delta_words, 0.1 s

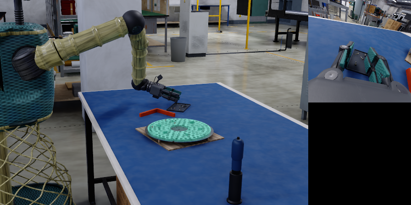R 127 593 2210, 93 27 -25, -26 1 -97, 42. Base. Camera 646, 0 27 96, 100 0 0

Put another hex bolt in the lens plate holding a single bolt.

R down 5 tipaway 0 B500500500
